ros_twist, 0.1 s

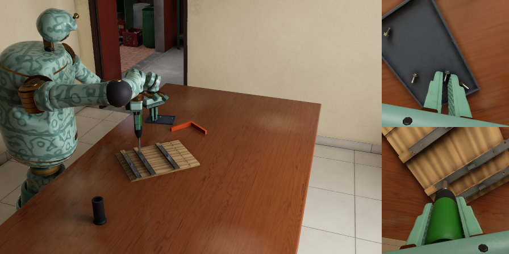R 431 -53 161, 1 0 -100, 0 -100 0, 34. L 501 318 16, 1 0 -100, -83 -56 0, 10. Base. Camera 504 -1623 937, 9 89 -45, 100 -10 1

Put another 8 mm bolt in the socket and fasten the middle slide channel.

right_twist: {linear: {x: 0.000, y: 0.000, z: 0.000}, angular: {x: 0.00, y: 0.00, z: 0.00}}
right_gripper: {position: 0.000}
left_twist: {linear: {x: 0.000, y: 0.000, z: 0.000}, angular: {x: 0.00, y: 0.00, z: 0.00}}
left_gripper: {position: 0.010}
cmd_vel: {linear: {x: 0.000, y: 0.000}, angular: {z: 0.00}}
